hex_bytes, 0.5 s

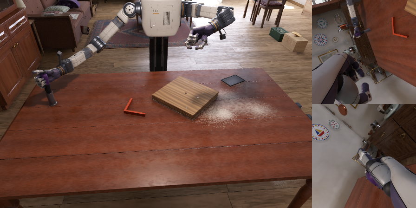R -623 663 1031, 24 1 -97, -97 0 -24, 0, tips 65 96 79, 22 59 90, 5 55 87, -12 56 89, -32 67 90. L 180 446 993, -40 46 -79, 84 -15 -51, 6, tips 17 -32 107, 18 -62 107, 7 -44 75, -10 -40 66, -21 -39 60. Base. Camera 856, 0 62 78, 100 0 0

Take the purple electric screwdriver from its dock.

81484C80D8027FE8B0FFF8008008008037F97EB7FF7D17E27FE7F67EE8107C17E1800800800800800800F06800800800800800800800800800800800800800800800800800800
